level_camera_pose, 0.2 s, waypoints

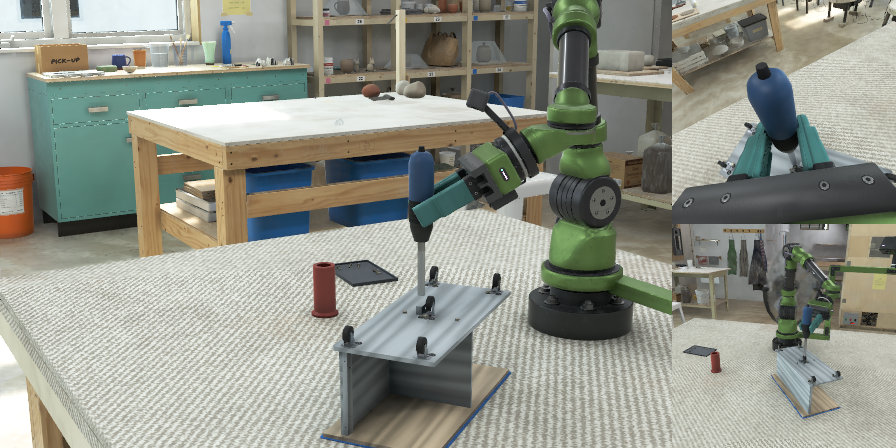R 108 269 1211, -87 49 -5, -6 0 100, 32. Camera 540, 0 23 97, 100 2 0
R527567553413549495494500600032

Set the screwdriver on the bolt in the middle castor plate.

R527570553413549495494500600023
